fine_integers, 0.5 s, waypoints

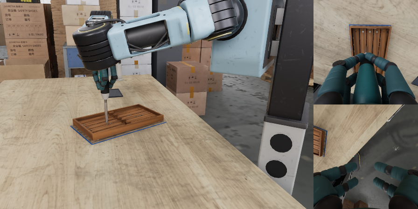R 395 -340 278, 0 0 -100, 1 -100 0, 30, tips 19 -23 109, 19 23 109, -19 23 109, -19 -23 109. L 477 162 172, -1 0 -100, 93 -36 0, 0, tips 21 6 129, 19 -9 131, -19 -3 129, -19 8 131. Base. Camera -132 851 411, 47 -82 -32, -86 -50 2
39506,-34026,27779,31392,81,-16,3036,1857,-2318,10914,1857,2338,10935,-1857,2290,10895,-1857,-2330,10899,47726,16207,17161,25909,17766,-99,0,2084,562,12887,1857,-909,13066,-1857,-327,12865,-1857,798,13073,0,0,0

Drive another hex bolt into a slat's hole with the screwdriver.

39451,-34070,27784,31424,136,-28,3043,1857,-2349,10901,1857,2344,10925,-1857,2304,10874,-1857,-2338,10890,47599,15694,19427,25915,17755,-99,0,1842,-72,12578,1857,797,12191,-1857,689,12311,-1857,-800,12249,-1,36,-2
